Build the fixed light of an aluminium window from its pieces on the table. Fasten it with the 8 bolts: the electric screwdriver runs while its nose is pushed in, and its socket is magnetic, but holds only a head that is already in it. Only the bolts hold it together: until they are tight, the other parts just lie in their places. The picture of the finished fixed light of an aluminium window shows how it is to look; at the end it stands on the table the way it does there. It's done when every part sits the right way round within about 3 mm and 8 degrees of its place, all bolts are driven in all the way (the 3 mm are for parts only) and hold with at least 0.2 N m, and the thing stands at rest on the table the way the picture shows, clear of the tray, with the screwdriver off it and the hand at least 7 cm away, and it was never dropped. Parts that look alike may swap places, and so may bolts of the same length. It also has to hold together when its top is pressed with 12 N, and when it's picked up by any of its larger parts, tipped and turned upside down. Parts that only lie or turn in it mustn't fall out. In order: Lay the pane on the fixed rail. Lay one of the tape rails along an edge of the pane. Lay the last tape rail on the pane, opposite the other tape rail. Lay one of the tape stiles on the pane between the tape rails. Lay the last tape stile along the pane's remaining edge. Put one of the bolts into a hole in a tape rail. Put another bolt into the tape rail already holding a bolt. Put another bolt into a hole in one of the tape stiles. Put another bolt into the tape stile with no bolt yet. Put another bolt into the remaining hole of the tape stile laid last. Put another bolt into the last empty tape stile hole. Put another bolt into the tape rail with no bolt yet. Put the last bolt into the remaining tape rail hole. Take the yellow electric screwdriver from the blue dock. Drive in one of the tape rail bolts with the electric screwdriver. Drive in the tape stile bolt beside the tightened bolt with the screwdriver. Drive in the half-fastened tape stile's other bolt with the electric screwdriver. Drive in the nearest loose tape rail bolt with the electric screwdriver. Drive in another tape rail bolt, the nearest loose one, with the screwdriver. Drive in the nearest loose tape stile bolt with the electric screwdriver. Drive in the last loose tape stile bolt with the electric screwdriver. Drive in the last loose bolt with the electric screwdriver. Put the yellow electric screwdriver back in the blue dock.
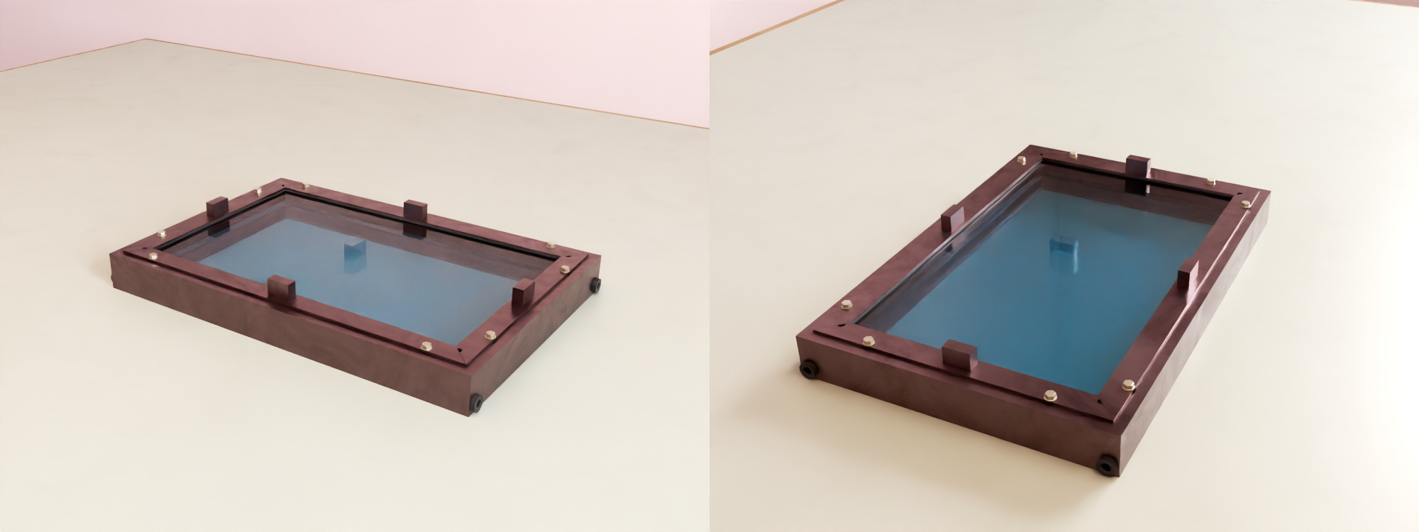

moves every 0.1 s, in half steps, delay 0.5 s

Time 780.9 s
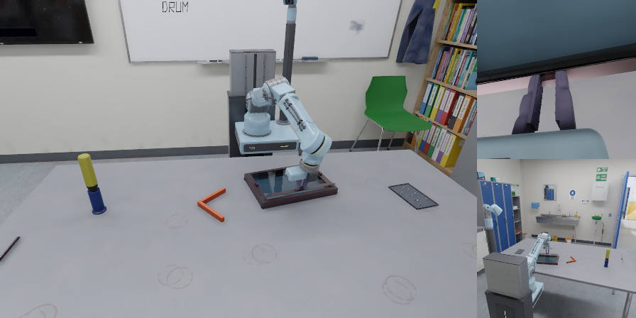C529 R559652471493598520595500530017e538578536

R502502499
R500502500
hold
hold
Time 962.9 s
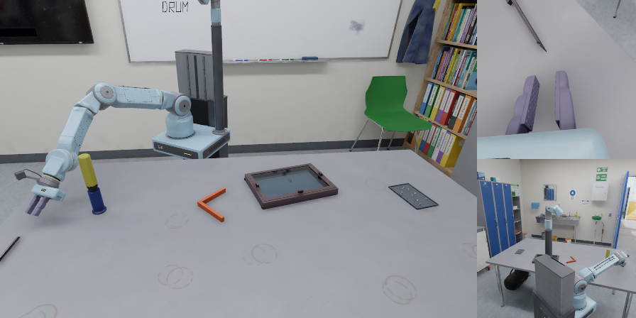C529 R325654431473551418405501532022e356590545

R504498488
hold
R500500500
hold
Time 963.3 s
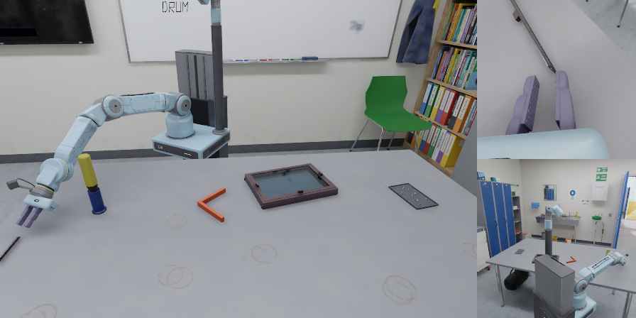C529 R326655423472549417405501532022e366598536

hold
hold
hold
hold
hold
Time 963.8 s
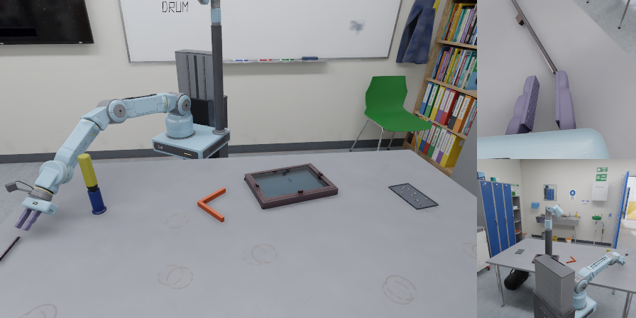C529 R327655422472549417405500532022e369599534

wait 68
R498500499
R496504495
R497508490
R494512484
R492514480
R492514480
R494512484
R496510488
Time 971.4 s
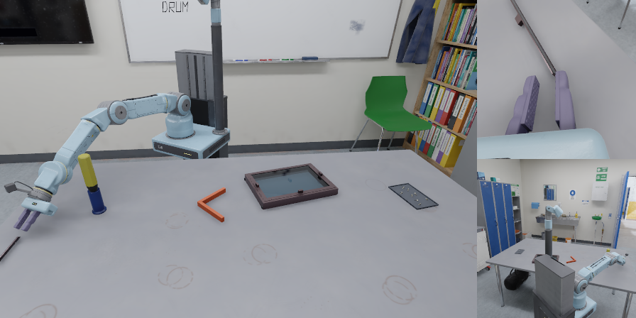C529 R326656421472549417405500532022e371601533

R499510492
R499508494
R500506497
hold
